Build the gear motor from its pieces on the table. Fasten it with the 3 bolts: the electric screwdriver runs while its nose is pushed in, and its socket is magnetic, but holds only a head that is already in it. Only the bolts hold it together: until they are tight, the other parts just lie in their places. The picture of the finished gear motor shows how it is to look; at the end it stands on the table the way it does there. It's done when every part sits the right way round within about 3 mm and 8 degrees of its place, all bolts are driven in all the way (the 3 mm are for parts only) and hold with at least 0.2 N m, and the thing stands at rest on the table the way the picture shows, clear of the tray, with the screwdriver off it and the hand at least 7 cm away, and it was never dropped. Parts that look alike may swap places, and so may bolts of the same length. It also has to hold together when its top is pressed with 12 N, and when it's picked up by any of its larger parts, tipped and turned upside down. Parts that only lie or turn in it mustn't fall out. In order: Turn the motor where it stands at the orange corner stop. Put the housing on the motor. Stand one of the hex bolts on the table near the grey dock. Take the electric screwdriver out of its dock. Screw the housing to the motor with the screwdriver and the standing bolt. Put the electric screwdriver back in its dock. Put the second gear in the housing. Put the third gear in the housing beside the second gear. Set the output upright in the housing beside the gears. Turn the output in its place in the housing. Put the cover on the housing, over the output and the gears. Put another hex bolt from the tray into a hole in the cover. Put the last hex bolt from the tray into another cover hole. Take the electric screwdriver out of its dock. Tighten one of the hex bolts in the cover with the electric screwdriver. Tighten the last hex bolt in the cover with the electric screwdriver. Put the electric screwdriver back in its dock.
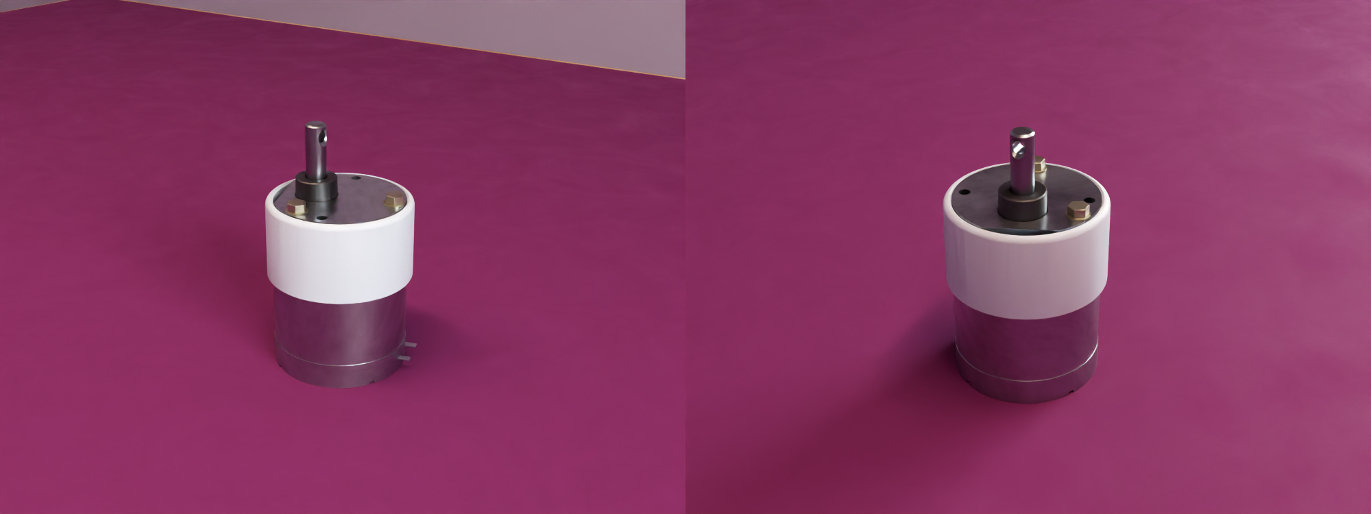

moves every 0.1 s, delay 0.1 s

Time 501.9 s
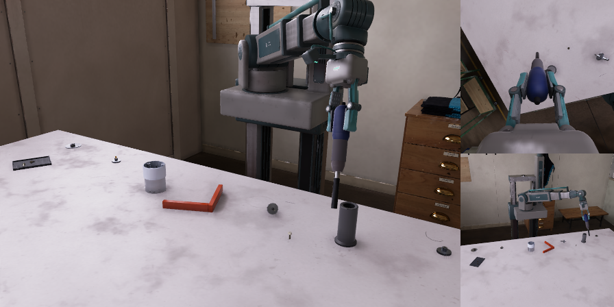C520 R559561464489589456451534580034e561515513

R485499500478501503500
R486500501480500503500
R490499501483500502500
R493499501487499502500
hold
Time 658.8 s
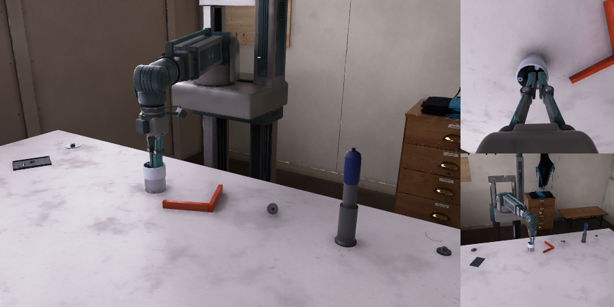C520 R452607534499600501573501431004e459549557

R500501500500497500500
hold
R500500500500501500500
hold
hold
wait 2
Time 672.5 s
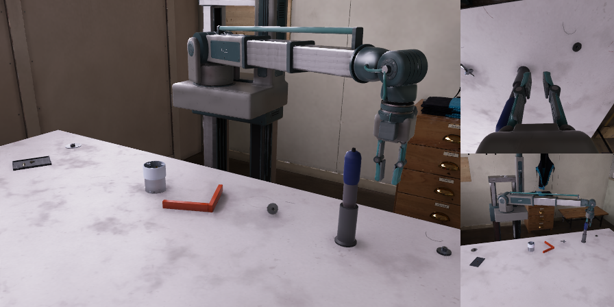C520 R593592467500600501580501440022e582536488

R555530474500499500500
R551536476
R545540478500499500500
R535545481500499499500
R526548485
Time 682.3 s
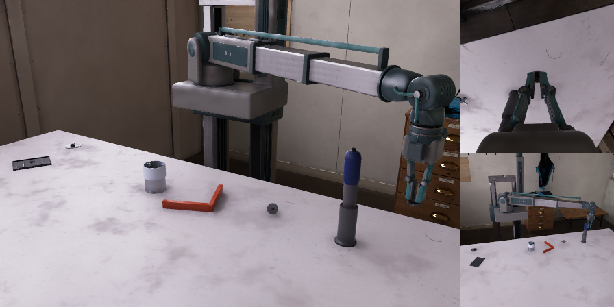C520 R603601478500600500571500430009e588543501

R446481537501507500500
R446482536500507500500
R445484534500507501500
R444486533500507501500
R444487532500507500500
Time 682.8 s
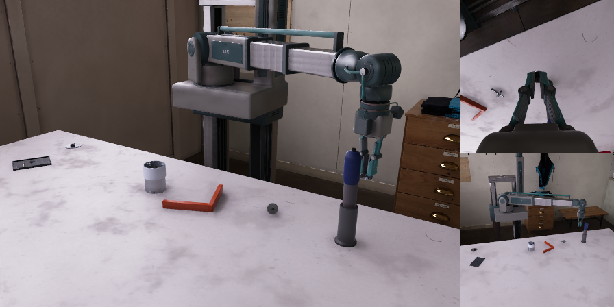C520 R582594492500600500564500423009e570538514

R442488532500507500500
R440490533500507500500
R438491533501507501500
R439492532501507501500
R440492530500507500500
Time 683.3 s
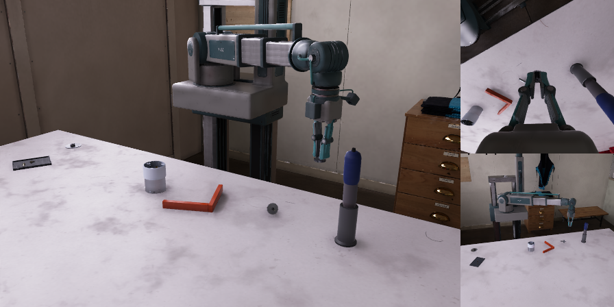C520 R556589506500600500555500417009e547534528

R440492528500507500500
R440493527500507500500
R440495526500507501500
R439497526500507501500
R438498527500507501500
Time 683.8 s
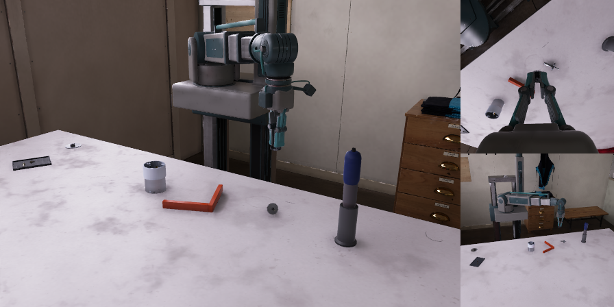C520 R530586518500600500546500411009e524531541

R438499527500507500500
R438500526500507500500
R437501524500507500500
R436501523500507501500
R435503521500507501500
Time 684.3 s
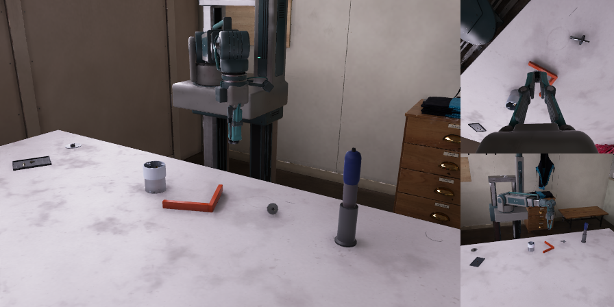C520 R501585530501600500536500407009e496531555

R435506520501507501500
R435509517501508501500
R434512515500508501500
R434515512500508501500
R435519507500508501500
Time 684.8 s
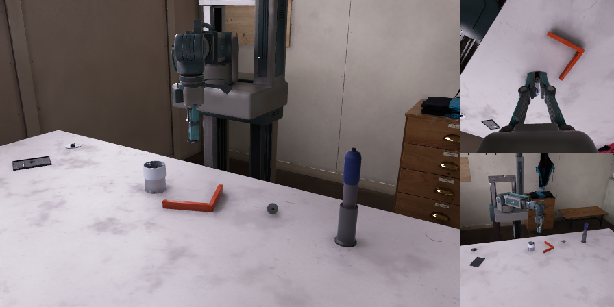C520 R473588537501600500525500403009e473535562

R440523501500509501500
R449527493500509501500
R462528489500508501500
R476527489
R488521492500503500500
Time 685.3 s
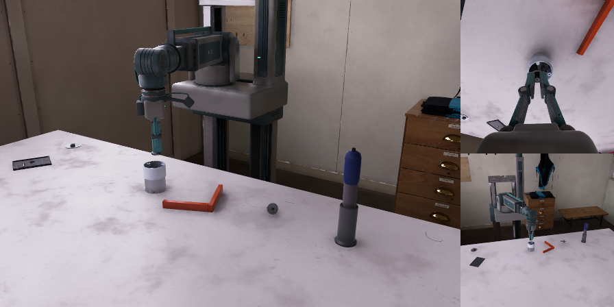C520 R451598537500600500514500401009e458541560

R496512496
hold
hold
hold
hold
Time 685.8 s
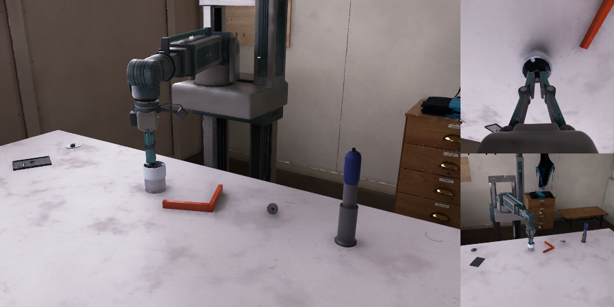C520 R449603534500600500511500401009e456546558

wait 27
R499500500
R499500499499500499500
R499501499
hold
hold
hold
hold
hold
hold
hold
hold
hold
hold
hold
hold
hold
hold
hold
hold
R500501500
hold
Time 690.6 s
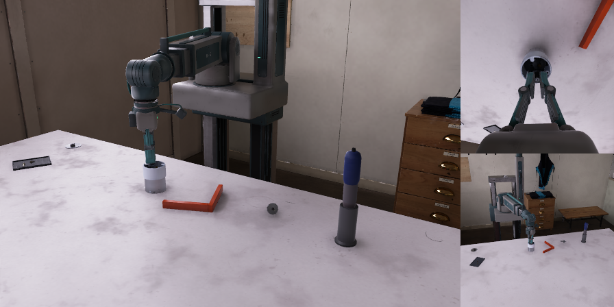C520 R448603534501600499511499401009e455546558

R500502500
hold
R500502500
R500502500
R500502500
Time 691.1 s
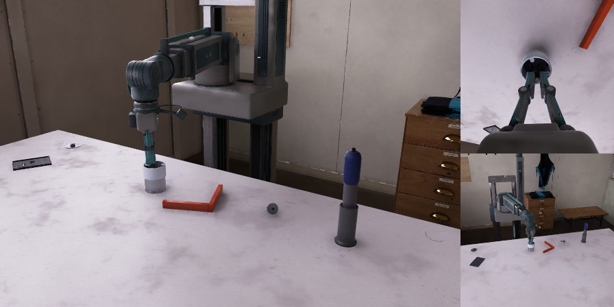C520 R448604534501600499511499401009e455547558

R500502500
hold
R500501500
R500501500
hold
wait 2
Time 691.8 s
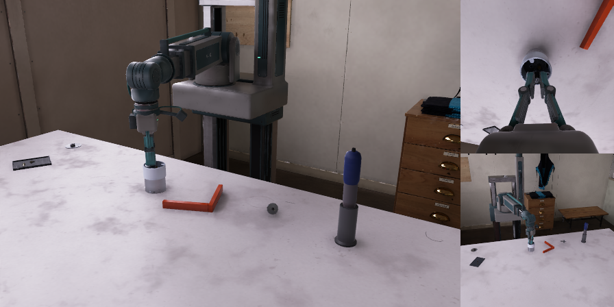C520 R448605534501600499511499401009e455547558

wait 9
R500501500
R500502500
R500503500
R500503500
hold
R500502500
R500502500
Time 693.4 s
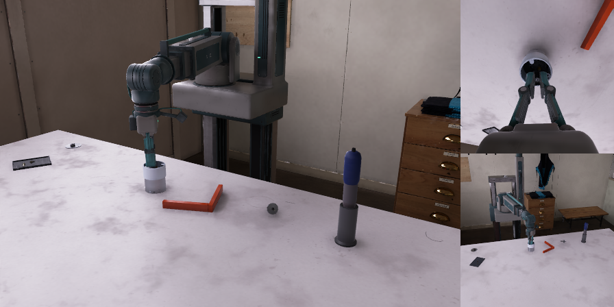C520 R448606534501600499511499401009e455548558

R500502500500499500500
R500501500500497500500
R500500500500498500500
R500500500500503500500
R500500500500506500500
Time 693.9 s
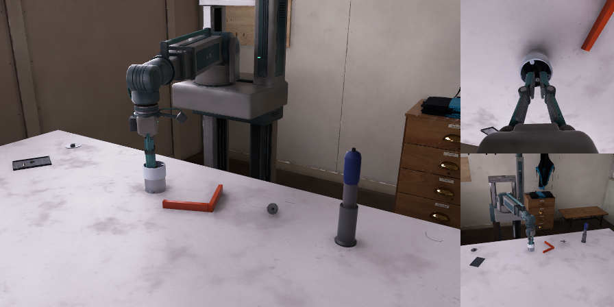C520 R448607534501600499513499401009e455549558

hold
R500500500500501500500
R499500500500497500500
R499500500500495500500
R499500500500497500500
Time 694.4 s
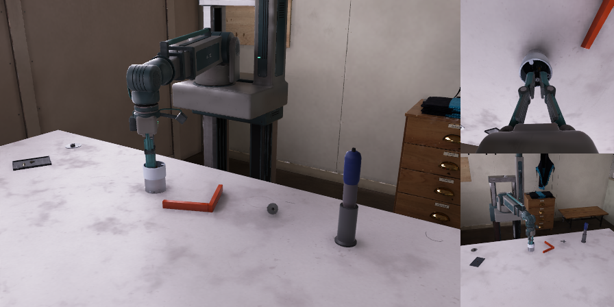C520 R448607534501600499510499401009e455549558

R500500500500500500500
hold
hold
hold
hold
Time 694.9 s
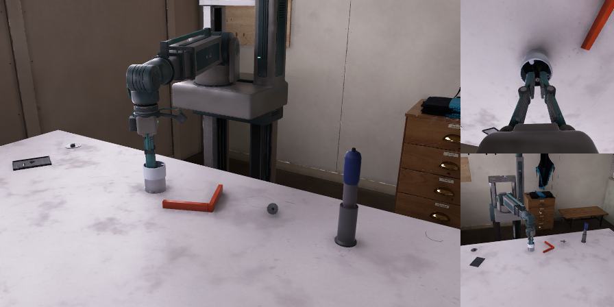C520 R448607534501600499511499401009e455549558

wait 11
R499500500500500500515
R499500500500500500505
hold
hold
hold
hold
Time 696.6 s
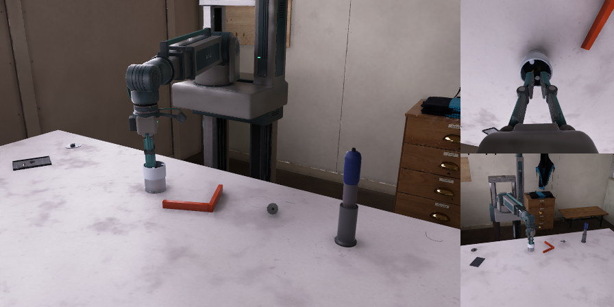C520 R448606534501600499511499401013e455549558

hold
hold
hold
hold
hold
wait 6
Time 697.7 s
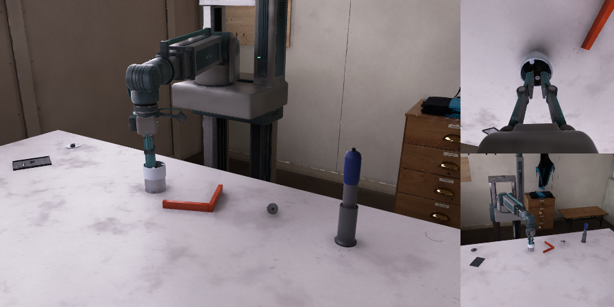C520 R448606534501600499511499401014e455549558

hold
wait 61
R500501499
hold
hold
hold
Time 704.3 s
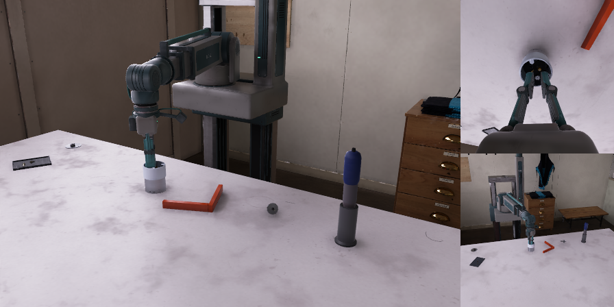C520 R448606534501600499511499401014e455549558

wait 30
R500501500
hold
hold
hold
hold
hold
hold
hold
hold
hold
R500497500
R501492500500502500504
R504486499500506499500
R509482497500511497500
R517482494500516496500
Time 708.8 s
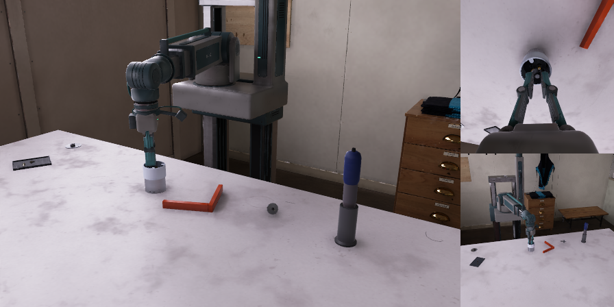C520 R449604534501600499509499400015e455547558

R525485491500519495500
R534490488500521495500
R539493486499522494500
R543496485499522494500
R545497484499522494500
